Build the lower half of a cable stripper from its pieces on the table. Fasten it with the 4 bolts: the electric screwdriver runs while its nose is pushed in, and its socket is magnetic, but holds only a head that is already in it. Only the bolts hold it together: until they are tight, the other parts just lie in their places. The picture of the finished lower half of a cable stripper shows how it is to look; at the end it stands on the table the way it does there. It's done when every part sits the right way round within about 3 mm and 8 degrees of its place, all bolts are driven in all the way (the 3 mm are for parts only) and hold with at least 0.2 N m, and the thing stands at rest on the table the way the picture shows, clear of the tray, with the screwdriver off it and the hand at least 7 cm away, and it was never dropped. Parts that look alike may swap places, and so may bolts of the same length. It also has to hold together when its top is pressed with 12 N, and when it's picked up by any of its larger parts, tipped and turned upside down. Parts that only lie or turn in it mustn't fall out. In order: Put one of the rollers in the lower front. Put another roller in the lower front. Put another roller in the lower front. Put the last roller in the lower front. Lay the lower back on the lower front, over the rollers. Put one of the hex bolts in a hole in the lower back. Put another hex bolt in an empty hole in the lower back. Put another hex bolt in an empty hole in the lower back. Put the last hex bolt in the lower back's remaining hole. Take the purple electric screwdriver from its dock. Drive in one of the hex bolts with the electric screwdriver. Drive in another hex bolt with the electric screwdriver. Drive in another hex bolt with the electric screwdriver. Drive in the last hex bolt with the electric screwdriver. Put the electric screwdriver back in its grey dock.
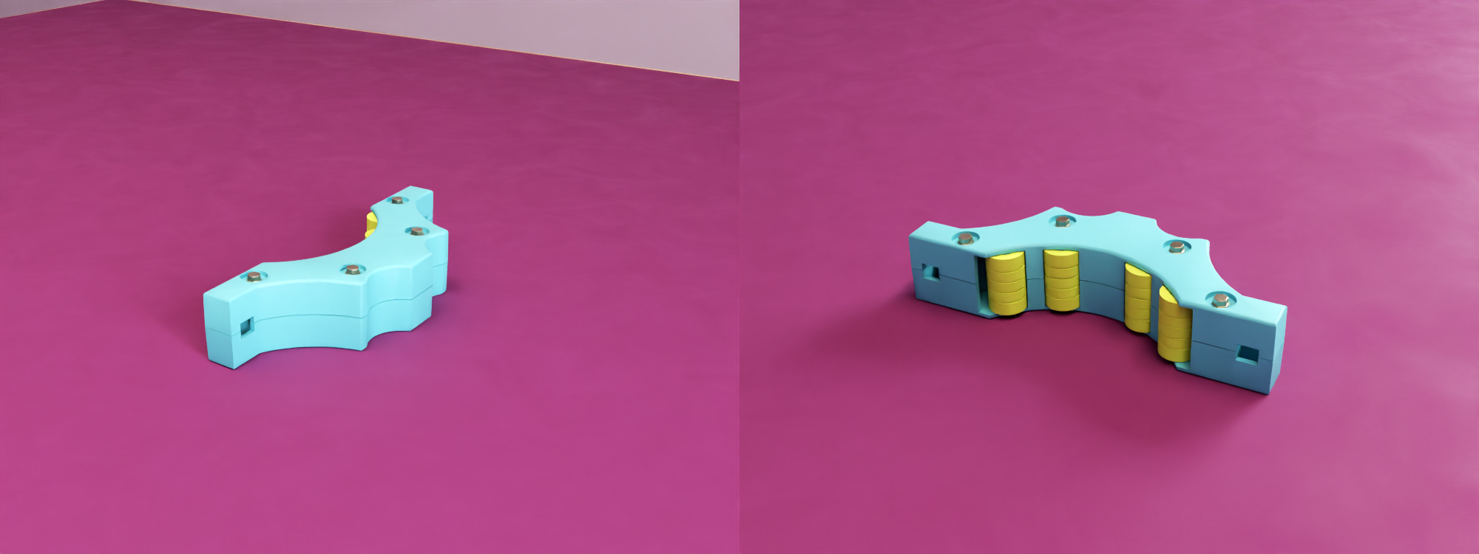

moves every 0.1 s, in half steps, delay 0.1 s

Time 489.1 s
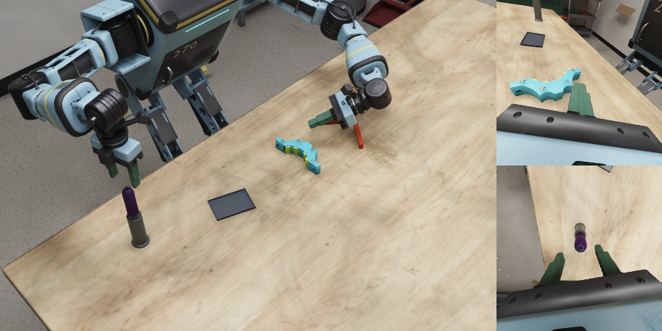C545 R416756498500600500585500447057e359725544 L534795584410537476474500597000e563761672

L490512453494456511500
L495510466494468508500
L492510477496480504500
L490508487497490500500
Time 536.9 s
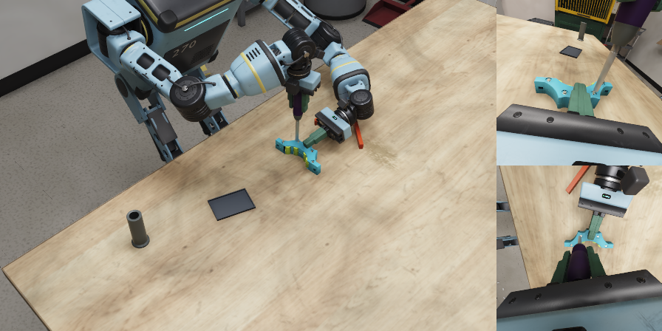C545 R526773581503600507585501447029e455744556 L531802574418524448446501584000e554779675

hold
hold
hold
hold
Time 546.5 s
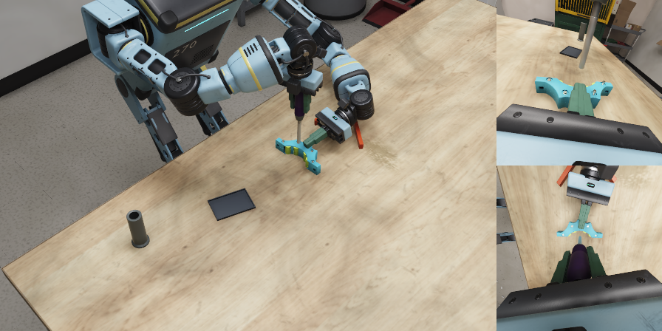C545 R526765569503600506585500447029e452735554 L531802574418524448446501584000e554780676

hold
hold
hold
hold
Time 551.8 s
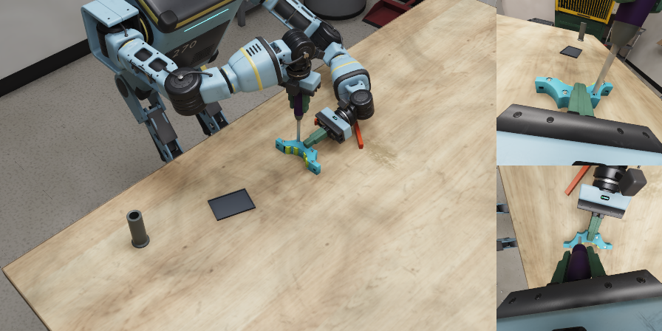C545 R526773580504600506585500447029e452734554 L531802573418524448446501584000e554780675

R504512499
R504514499
hold
R501512499
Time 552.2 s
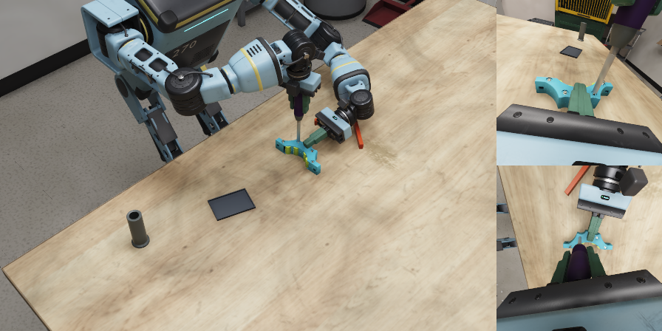C545 R527773580504600506585500447029e453735554 L531802573418524448446501584000e554780675

R501514499
hold
hold
R503514497
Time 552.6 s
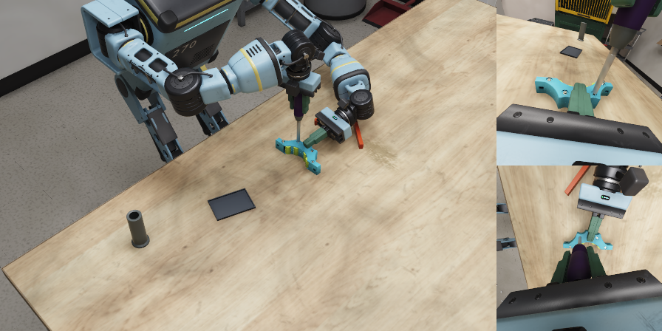C545 R526774580504600506585500447029e452735554 L531802573418524448446501584000e554780675

hold
hold
R503516500
hold
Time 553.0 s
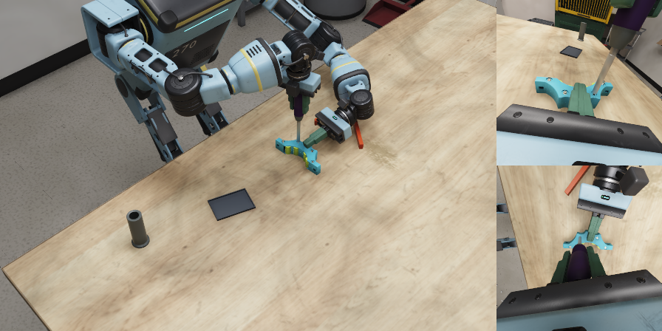C545 R526774580504600506585500447029e452735554 L531802573418524448446501584000e554780675

hold
R503514497
hold
hold
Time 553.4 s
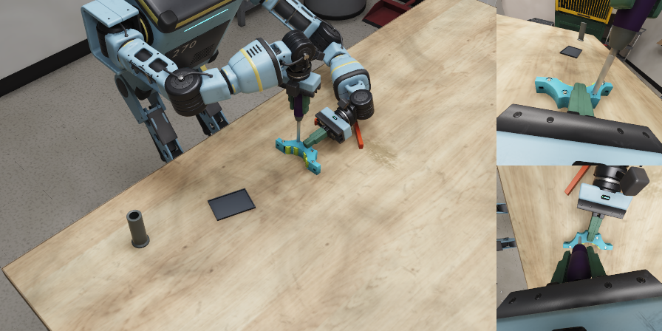C545 R526774580504600506585500447029e453735554 L531802574418524448446501584000e554780675

R501516499
hold
hold
hold
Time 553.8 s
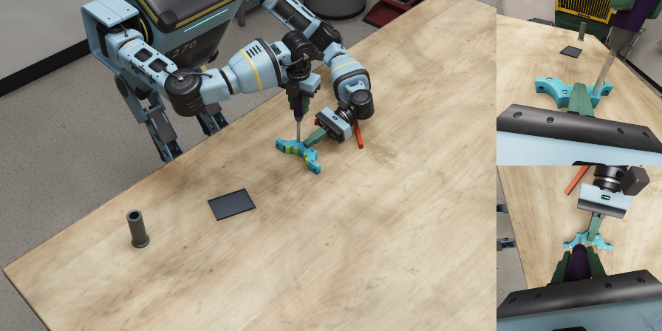C545 R526774580504600506585500447029e452735553 L531802574418524448446501584000e554780675

hold
hold
hold
R503516497
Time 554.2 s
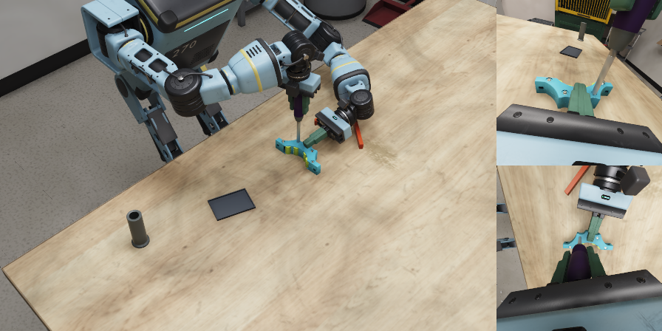C545 R526774580504600506585500447029e452735553 L531802574418524448446501584000e554780675

hold
hold
hold
hold
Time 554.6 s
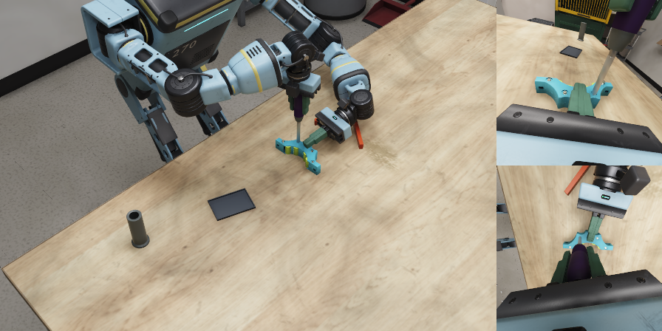C545 R526774580504600507585500447029e452735554 L531802574418524448446501584000e554780675

hold
R503516500
hold
hold
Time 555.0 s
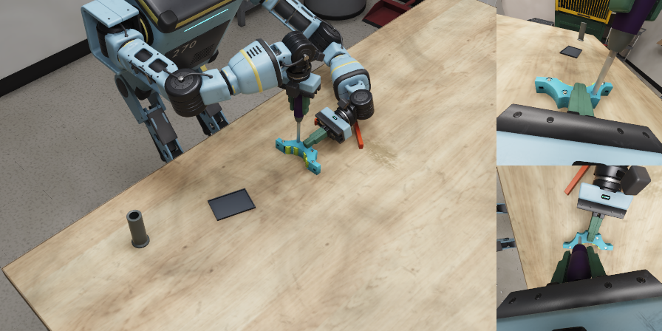C545 R526775580504600506585500447029e452735554 L531802574418524448446501584000e554780675

hold
R503516497
hold
hold
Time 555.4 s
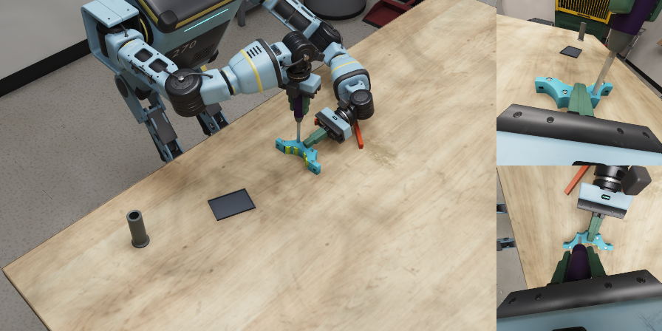C545 R527775580504600506585500447029e452735554 L531802574418524448446501584000e554780675

hold
hold
hold
R501516499
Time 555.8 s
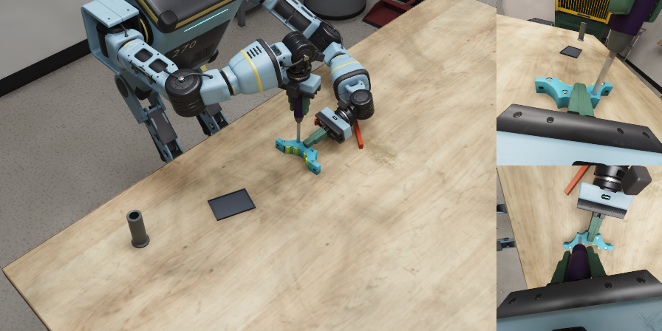C545 R527775580504600506585500447029e452736554 L531802574418524448446501584000e554780675

hold
hold
hold
R503516497
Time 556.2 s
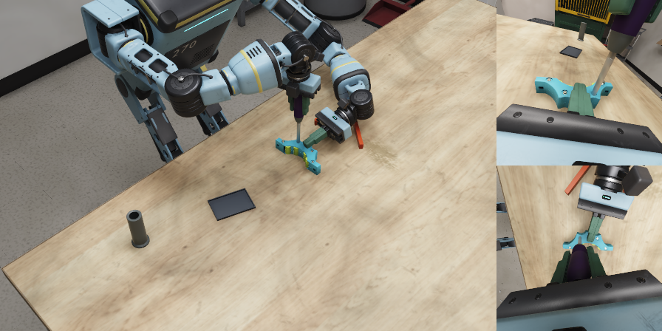C545 R526775580504600506585500448029e452736554 L531802574418524448446501584000e554780675

hold
hold
hold
hold
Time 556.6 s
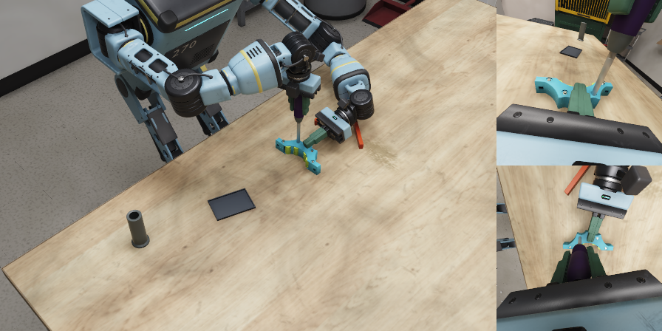C545 R526775580504600507585500447029e452736554 L531802574418524448446501584000e554780675

hold
hold
Re533662568
hold
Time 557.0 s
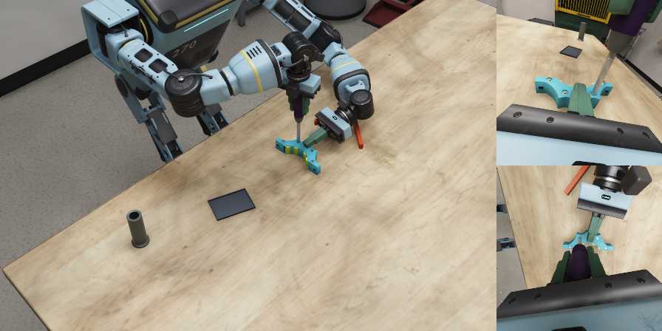C545 R527775580504600506585500448029e452736554 L531802574418525448446501584000e554780675

hold
hold
R501512496e494506497
R501510499
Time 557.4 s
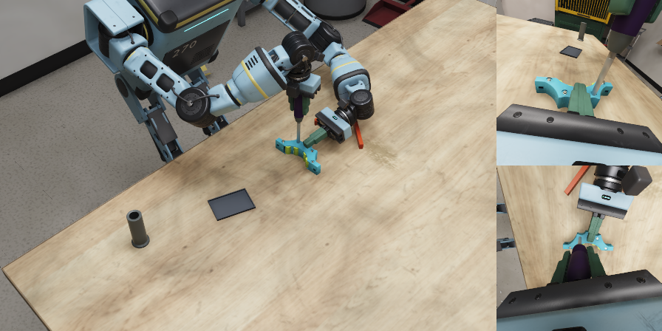C545 R527775580504600507585500447029e457755562 L531802574418524448446501584000e554780675

R503504497e497490491
R503498497
R501490499e497480491
R500484500
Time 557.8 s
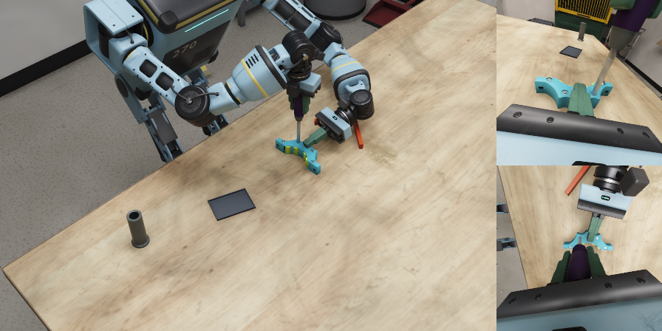C545 R527774580504600507585500447029e457753561 L531802573418524448446501584000e554780675

R499476499e499474490
R493478499e494474486
R483484497e485476479
R475488497e476480473
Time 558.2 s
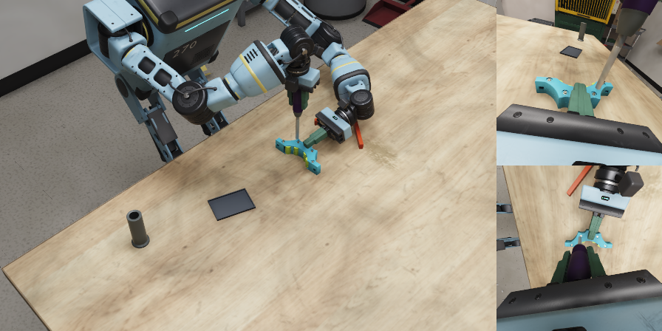C545 R524769580504600507585500447029e455746557 L531802573418524448446501584000e554780675

R467496498e472484471
R467500498e469486471
R470504496
R477506497e478494483
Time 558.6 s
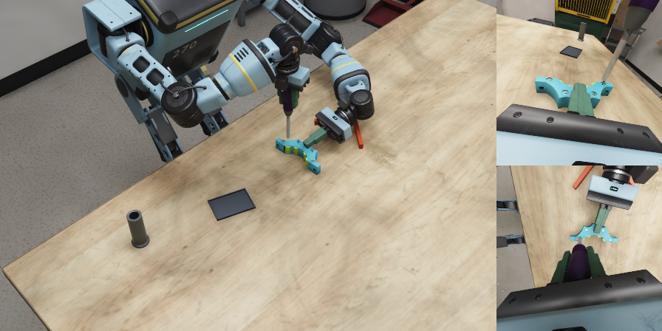C545 R517769580504600507585500447029e448744551 L531802573418524448446501584000e554780675

R489508497
R499506499e493490493
hold
hold
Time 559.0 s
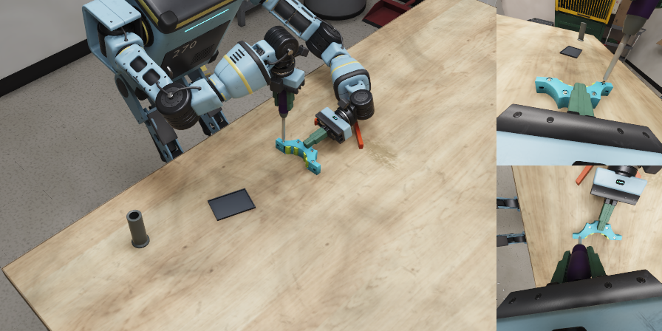C545 R516770580504600507585500447029e446743549 L531802573418524448446501584000e554780675

hold
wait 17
R501504496
R501508496
R501510499
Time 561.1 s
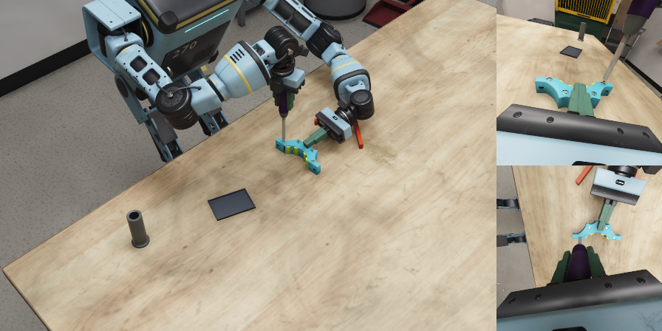C545 R516771580504600507585500447029e446743549 L531802573418524448446501584000e554780675

R501508499
R501510499
R501512499
R501514499
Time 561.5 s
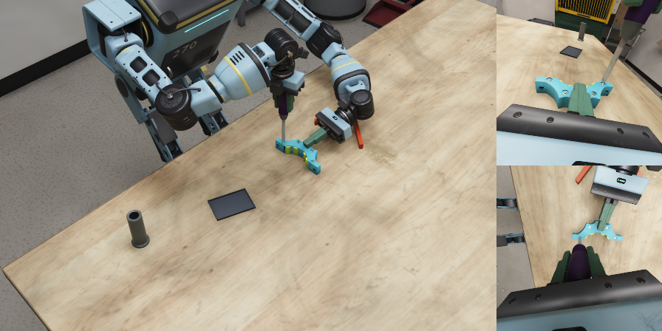C545 R515772580504600507585500447029e446744549 L531802573418524448446501584000e554780675

R503514497
hold
R504512499
hold
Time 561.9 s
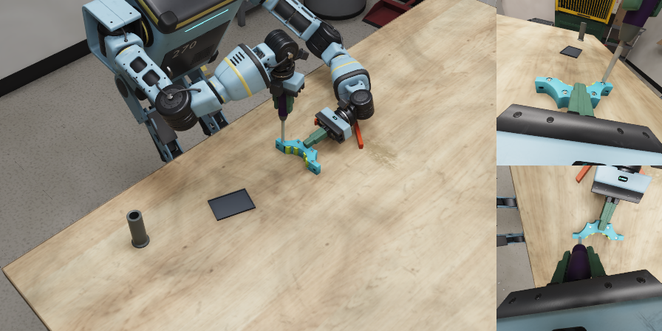C545 R515773580503600507585501447029e446744549 L531802573418524448446501584000e554780675

R501514496
R503512497
R503512497
R503512497
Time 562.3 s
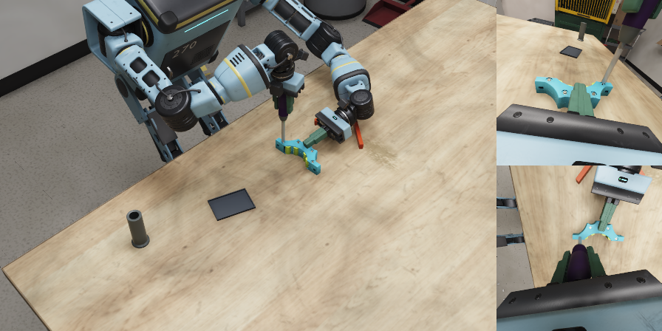C545 R515773580504600507585500447029e446745549 L531802574418524448446501584000e554780675

R503514497
hold
R503514497
hold
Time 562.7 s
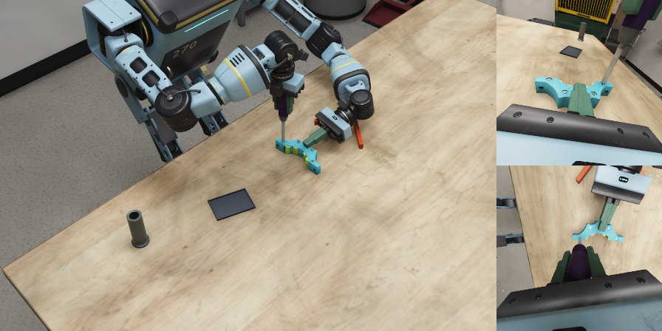C545 R515774580504600507585500447029e446745549 L531802574418524448446501584000e554780675

hold
R503514497
hold
R503516497
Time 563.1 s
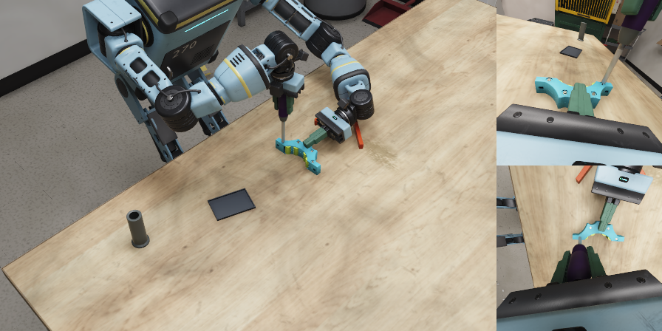C545 R515774580504600507585500447029e446745549 L531802574418524448446501584000e554780675

hold
hold
hold
hold
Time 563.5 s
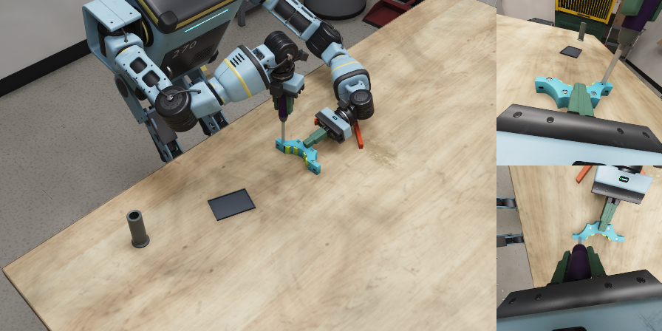C545 R515774580504600507585500447029e446745549 L531802574418524448446501584000e554780675

hold
hold
hold
hold
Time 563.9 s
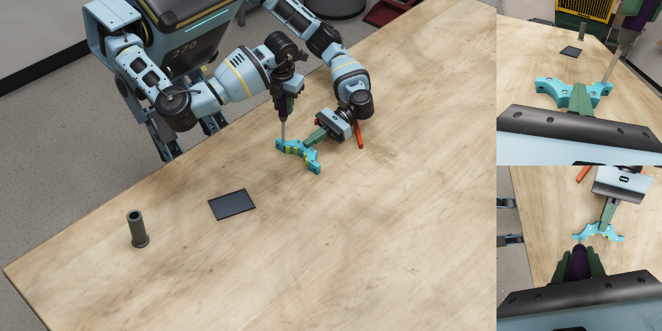C545 R515774580504600507585500447029e446745549 L531802574418524448446501584000e554780675

R504516496
hold
hold
R503514497
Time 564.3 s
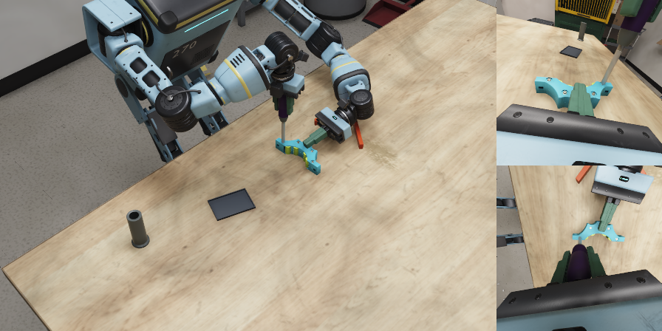C545 R515774580504600507585501447029e446745549 L531802574418524448446501584000e554780675

hold
R503516497
hold
hold
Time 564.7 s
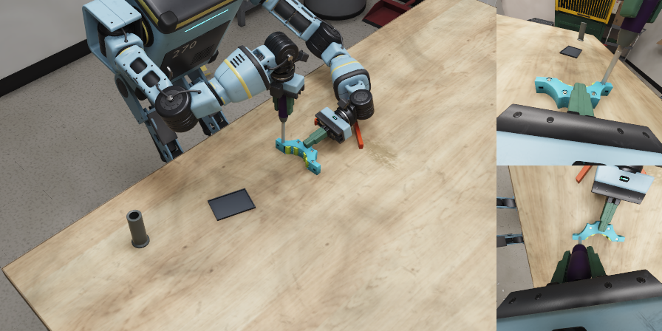C545 R515774580504600507585500447029e446745549 L531802574418524448446501584000e554780675

hold
hold
hold
hold
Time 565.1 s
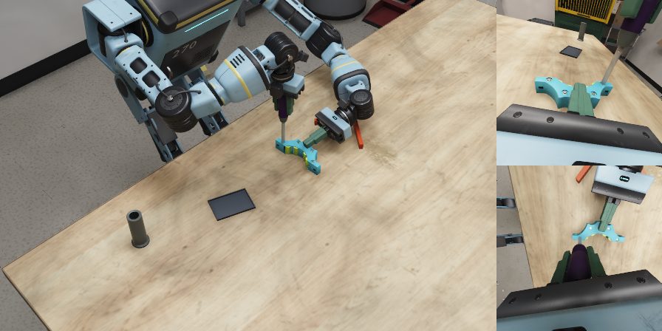C545 R515775580504600507585500447029e446745549 L531802574418524448446501584000e554780675

hold
hold
R503516497
hold
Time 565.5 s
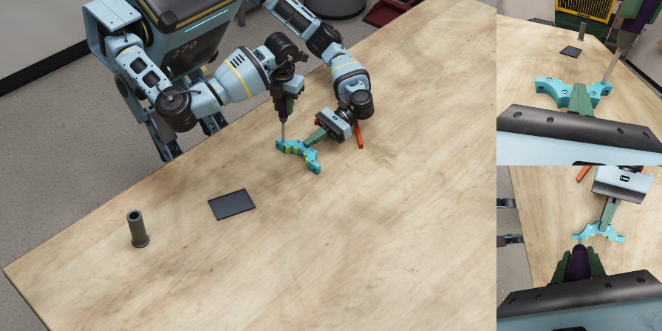C545 R515775580504600507585500447029e446745549 L531802574418524448446501584000e554780675

hold
hold
hold
hold
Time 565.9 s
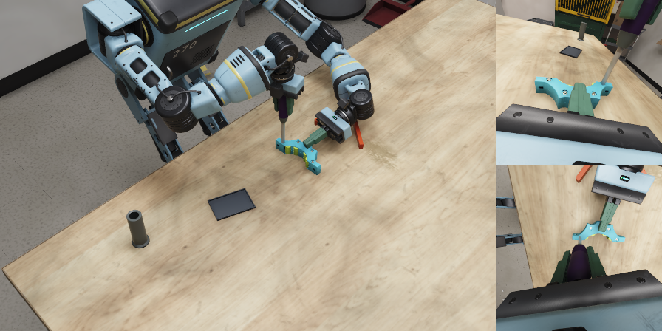C545 R515775580504600507585500447029e446745549 L531802574418524448446501584000e554780675

hold
hold
R503516497
hold
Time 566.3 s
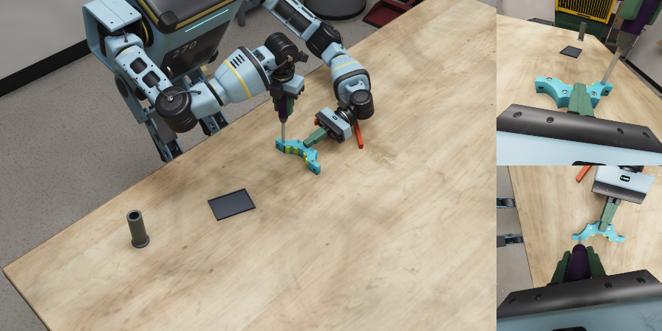C545 R515775580504600507586500448029e446746549 L531802574418524448446501584000e554780675

hold
hold
hold
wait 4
Re519592543
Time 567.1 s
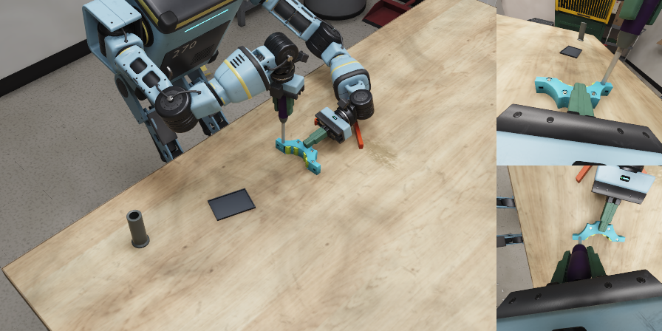C545 R515775580504600507585500447029e446746549 L531802574418524448446501584000e554780675

hold
R503516494
R503514494 L500532503
hold
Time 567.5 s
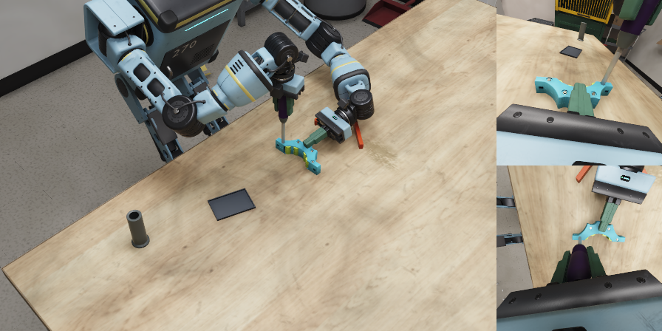C545 R515775580504600507585500447029e448756555 L531802574418524448446502584000e554780675

R504510496e494496494
R504504496
R503498497e497484491
R503494497e496478490
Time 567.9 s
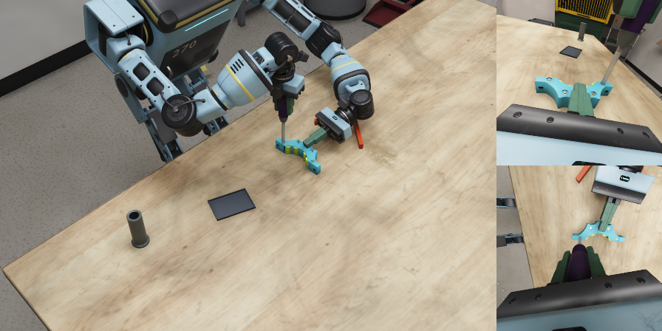C545 R515774580504600507585501447029e448754554 L531802574418524448446501584000e554780675

R503488497
R503478494e499468490
R501470493e496456484
R493470487e489456480
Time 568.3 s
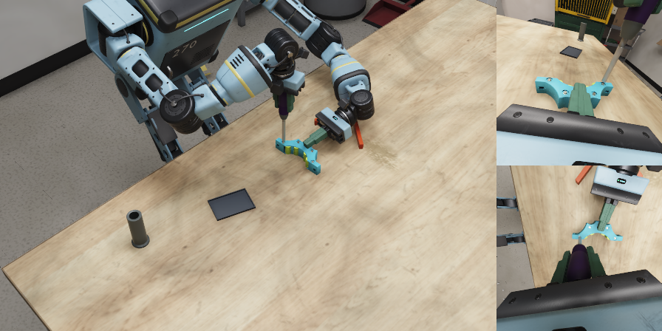C545 R516771580504600507585500447029e448750552 L531802573418524448446501584000e554780675

R482470481e476458476
R466472469e459456467
R452474457e441454460
R441480449e427450457
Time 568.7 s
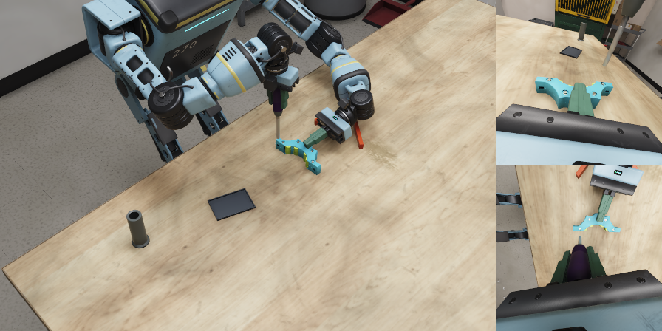C545 R508764574504600507585500447029e439738544 L531802573418524448446501584000e554780675

R437482441e415444460
R434486439e410444465 L499530504
R430490437e408458472 L500526506
R428490439 L500520506e504500504
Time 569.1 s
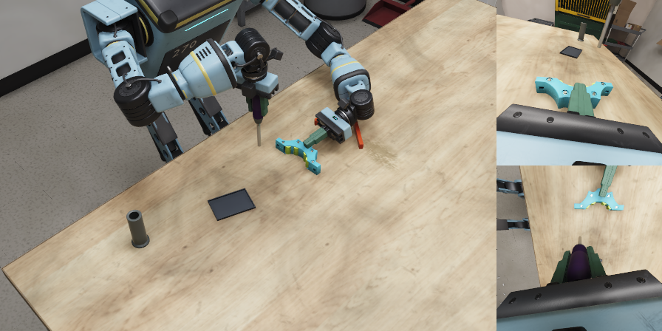C545 R495761562504600507585500447029e424728538 L531802573418524448446501584000e554779675

R430486440e422494484 L499510504
R428486441 L499498504e510498507
R424480440 L500484503504500496540
R421484440 L503468509501500499540
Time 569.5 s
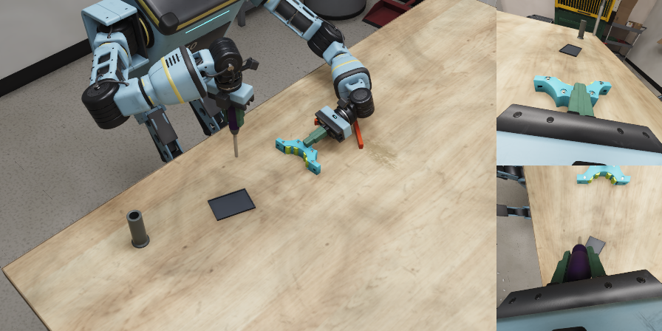C545 R477757548505600507585500447029e401725534 L531800574419527448446500584000e555778677

R421494440 L505464520501500499540
R424488437 L514456534500500500537
R427486434 L518452547
R428486436 L519448554
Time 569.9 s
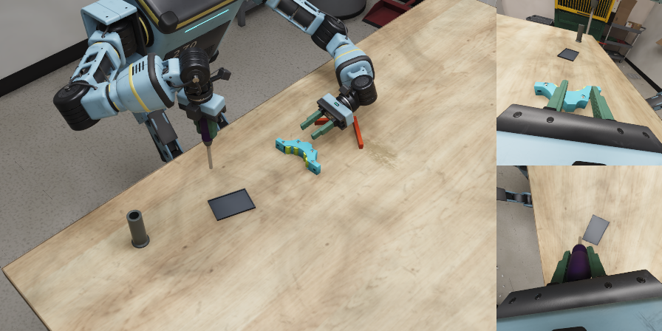C545 R462755536505600507585500447029e389727534 L533793580419527448446500584049e558777682

R430488440 L521442555
R428488441 L519446548
R427484440 L517454540
R427482440 L512466530
